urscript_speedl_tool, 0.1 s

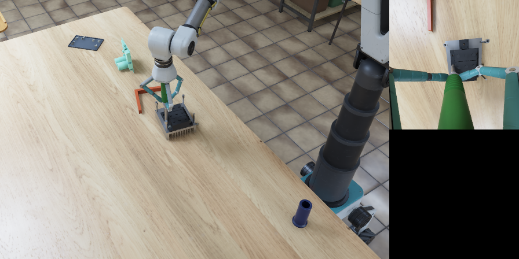R -90 1020 1097, 1 100 2, 97 0 -22, 20, tips 0 -18 165, 15 8 165, -13 7 165. Base. Camera 1141, 1 72 69, 100 -1 0

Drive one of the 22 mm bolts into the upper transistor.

speedl(in_tool([0.000, 0.000, 0.000, 0.00, 0.00, 0.00]), a=5)
rq_move(246)
set_thumb([0.000, 0.000, 0.000])
set_index([0.000, 0.000, 0.000])
set_middle([0.000, 0.000, 0.000])
set_base([0.000, 0.000, 0.00])
